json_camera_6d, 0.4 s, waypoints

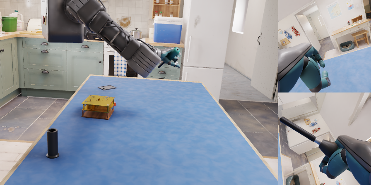R 209 -151 1499, 77 60 21, 44 -75 50, 0, tips 12 34 123, 19 38 120, 6 42 76, -10 38 73. L 59 -204 1796, 34 93 16, -92 36 -16, 4, tips 17 -33 106, 18 -61 108, 6 -43 74, -10 -40 66. Base. Camera 567, 6 -96 -28
{"right": {"position": [0.209, -0.151, 1.499], "rotation": [-0.457, 0.289, 0.841, 0.443, -0.746, 0.497], "gripper": 0.000, "thumb": [0.012, 0.034, 0.123], "index": [0.019, 0.038, 0.120], "middle": [0.006, 0.042, 0.076], "ring": [-0.010, 0.038, 0.073]}, "left": {"position": [0.059, -0.204, 1.796], "rotation": [0.205, 0.093, -0.974, -0.918, 0.365, -0.159], "gripper": 0.004, "thumb": [0.017, -0.033, 0.106], "index": [0.018, -0.061, 0.108], "middle": [0.006, -0.043, 0.074], "ring": [-0.010, -0.040, 0.066]}, "base": [0.000, 0.000, 0.000]}

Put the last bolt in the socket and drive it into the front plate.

{"right": {"position": [0.209, -0.152, 1.499], "rotation": [-0.461, 0.286, 0.840, 0.444, -0.745, 0.497], "gripper": 0.000, "thumb": [0.030, 0.070, 0.104], "index": [0.024, 0.015, 0.103], "middle": [0.006, 0.042, 0.072], "ring": [-0.010, 0.040, 0.066]}, "left": {"position": [0.061, -0.204, 1.797], "rotation": [0.206, 0.095, -0.974, -0.917, 0.366, -0.158], "gripper": 0.004, "thumb": [0.017, -0.033, 0.106], "index": [0.018, -0.060, 0.108], "middle": [0.006, -0.043, 0.074], "ring": [-0.010, -0.040, 0.066]}, "base": [-0.014, -0.033, 0.191]}
